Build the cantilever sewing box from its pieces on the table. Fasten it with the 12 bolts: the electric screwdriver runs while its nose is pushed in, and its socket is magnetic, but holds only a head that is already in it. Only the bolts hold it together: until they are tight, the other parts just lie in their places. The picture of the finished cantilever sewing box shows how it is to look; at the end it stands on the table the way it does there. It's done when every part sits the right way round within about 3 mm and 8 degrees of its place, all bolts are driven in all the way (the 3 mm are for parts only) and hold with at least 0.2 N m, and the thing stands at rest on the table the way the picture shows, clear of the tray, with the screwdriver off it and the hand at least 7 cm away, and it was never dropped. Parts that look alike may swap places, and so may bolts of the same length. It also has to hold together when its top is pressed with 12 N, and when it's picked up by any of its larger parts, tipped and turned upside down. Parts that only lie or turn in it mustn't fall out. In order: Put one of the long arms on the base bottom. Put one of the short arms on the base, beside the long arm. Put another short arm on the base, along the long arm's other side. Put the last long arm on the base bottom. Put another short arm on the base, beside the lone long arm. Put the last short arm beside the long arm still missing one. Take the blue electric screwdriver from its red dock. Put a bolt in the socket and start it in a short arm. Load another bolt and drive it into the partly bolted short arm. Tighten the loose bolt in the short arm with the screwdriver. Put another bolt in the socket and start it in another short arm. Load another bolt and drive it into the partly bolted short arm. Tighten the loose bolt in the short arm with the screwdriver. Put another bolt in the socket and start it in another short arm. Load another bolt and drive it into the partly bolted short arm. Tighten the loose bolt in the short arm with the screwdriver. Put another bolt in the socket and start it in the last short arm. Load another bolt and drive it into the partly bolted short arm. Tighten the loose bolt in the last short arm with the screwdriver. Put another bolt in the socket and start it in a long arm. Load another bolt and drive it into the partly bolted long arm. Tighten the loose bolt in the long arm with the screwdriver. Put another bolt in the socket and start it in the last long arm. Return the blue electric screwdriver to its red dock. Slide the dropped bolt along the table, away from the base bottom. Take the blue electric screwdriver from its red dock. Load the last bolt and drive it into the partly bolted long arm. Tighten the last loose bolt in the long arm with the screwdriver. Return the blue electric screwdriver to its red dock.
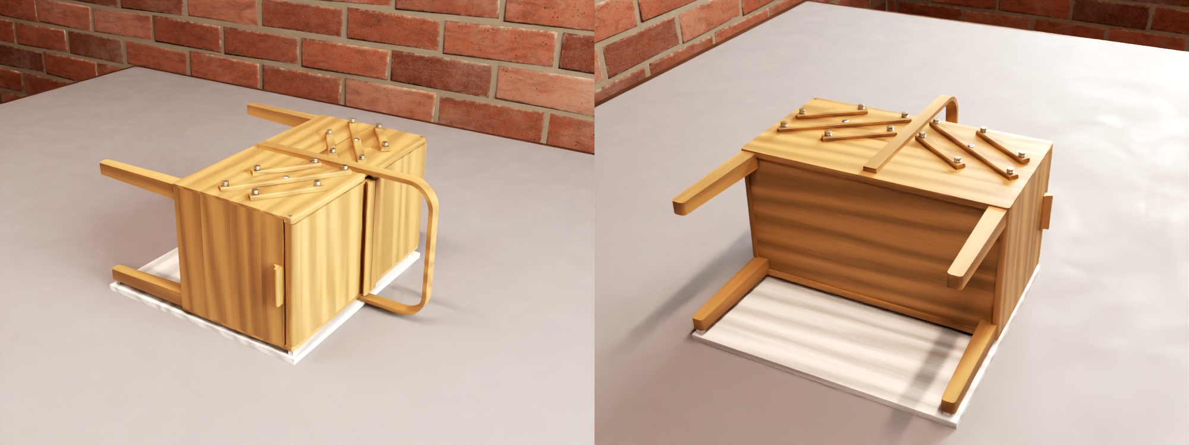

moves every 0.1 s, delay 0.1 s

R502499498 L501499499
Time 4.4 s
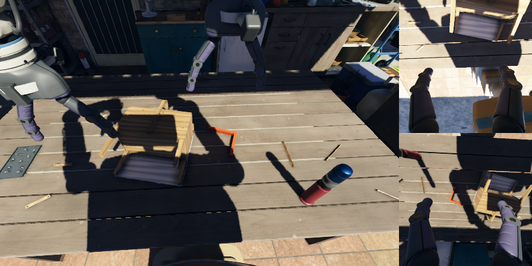C548 R517548329495600502400495497126t500426646i500574647e547486281 L435563305494600501600506502126t500575646i500426647e397490272 E497549

hold
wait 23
R501498498 L501496498
R501492498e499494501 L501490498e501492501
R502483498e499485501 L502482498e502484501
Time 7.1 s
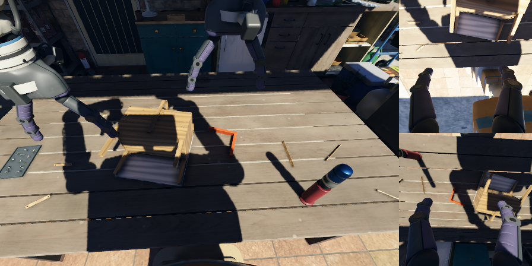C548 R517547329495600502400495497126t500426646i500574647e546486281 L435562305494600501600506502126t500575646i500426647e397490272 E497549

R502475498e499477501 L502475499e502476501
R502472498e498474500 L501472499e502472501
R501470498e498472501 L501469499e501470501
R501470498e498471503 L501469499e501470503
R501472499e498473505 L502472499e500471504
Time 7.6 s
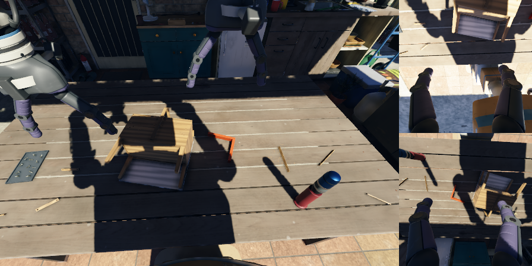C548 R517546330495600502400495497126t500426646i500574647e546486280 L435560306495600501600505502126t500575646i500426647e398490272 E497549

R501478499e498477508 L502478499e499475505
R501486499e499484509 L501486499e498482505
R502493499 L501493499
R502498499
hold
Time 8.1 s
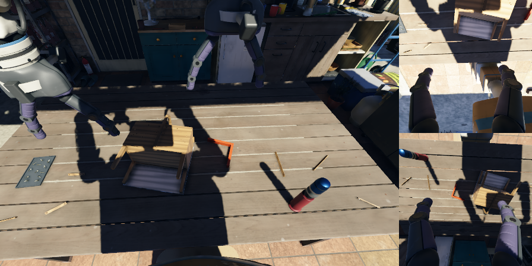C548 R517548331495600502400495497126t500426646i500574647e546486281 L435563307494600501600505502126t500575646i500426647e398490273 E497548

hold
hold
hold
E503506
E509519
E514529
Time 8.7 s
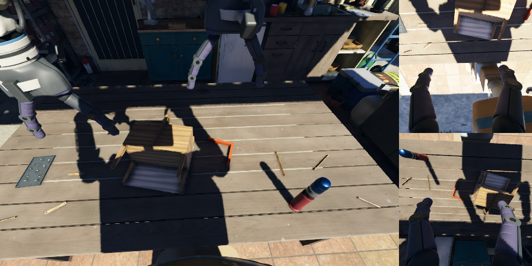C549 R518547331495600502400495498126t500426646i500574647e546486281 L435562307494600501600505502126t500575646i500426647e398490274 E497549

E513526
hold
hold
hold
hold
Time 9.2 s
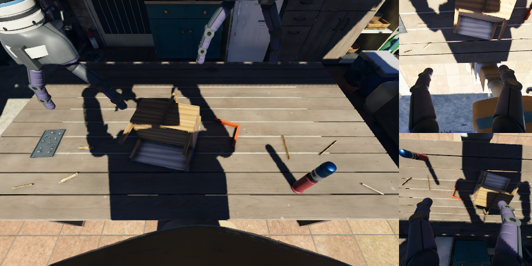C555 R522545331495600502400495503126t500426646i500574647e548484280 L439560312495600501600505497126t500575646i500426647e401488280 E500555

hold
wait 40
R504502498500501500500t500502501i500497501 L500502498
R510507499500503500500t500507502i500490503e516499508 L498508499e498500500
R519513500500507500500t500513504i500480505 L496516499e496500499
R530519500501511500500t500521504i500467505e544499513 L494526499e495503499
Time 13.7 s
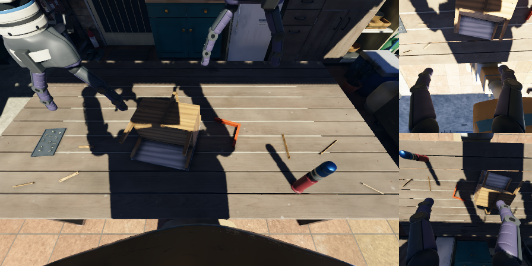C555 R525548331496600502400495506121t500430648i500568648e551484282 L439563312494600501600506497126t500575646i500426647e400489280 E500555

R536524500501513500500t500518503i500472503e548500510 L492534499e492509503
R539527501500515501500t500518501i500472499e546501506 L489539499
R540529502500516501500t500509499i500488498e540504506 L488542499501500500500
R540529502500515500500t500512497i500485495 L487544499
R541528502500515500500t500491495i500522495 L488543499
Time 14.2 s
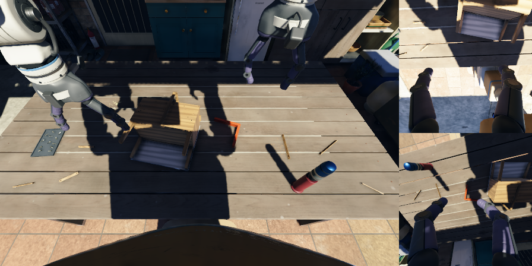C555 R544562332496600504405495531059t500455651i500531651e574484286 L433583312494600501600506497126t500575646i500426647e395494283 E500555

R542527501500516500500 L489539498
R542527501501516500500t500492498i500519498 L492531498
R541527501501516500500t500500499 L494522498
R540527501500516500500t500505500i500497500 L497512499
R539527501500515499500t500512499i500485499e523516502 L499504499
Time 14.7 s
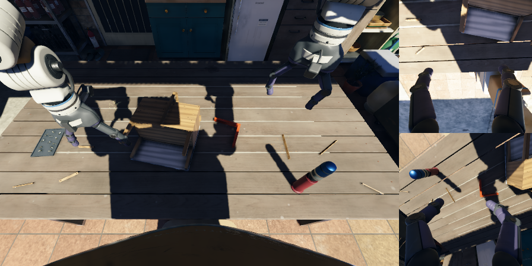C555 R565577333497600505418494556083t500449646i500549647e594492289 L428601312494600501600506496126t500575646i500426647e391506287 E500555

R539528502500515499500t500518499i500475498
R540528502501516500500t500525496i500465493
R540527502501515500500t500518496i500476494e525526501
R540528503500515499500t500514495i500482494
R538527503500515499500t500503497i500497496
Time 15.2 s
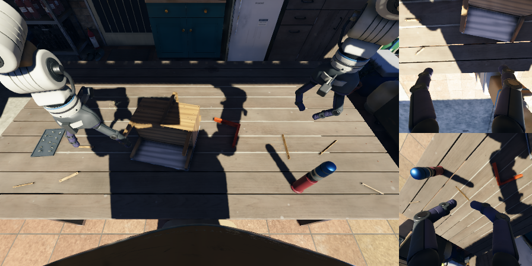C555 R587594334499600505438495578019t500478642i500513641e610505289 L428601312494600502600506497126t500575646i500426647e391506288 E500555

R535526502501515500500t500489497i500519492
R529521501501512500500t500491491i500519491e514522500
R522515501501509500500t500493490i500515493
R513509501501505500500
R506503500500502499500t500500497
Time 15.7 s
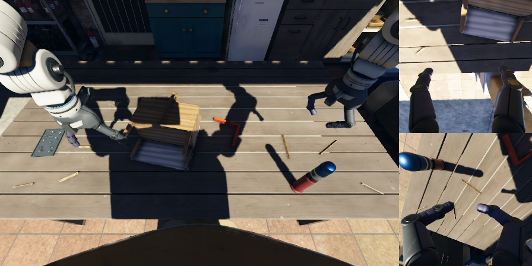C555 R601604335499600506454494589041t500471632i500529631e616513288 L428601312494600502600506497126t500575646i500426647e390506287 E500555

hold
R499498499t500499501
Rt500499500
hold
B500493502
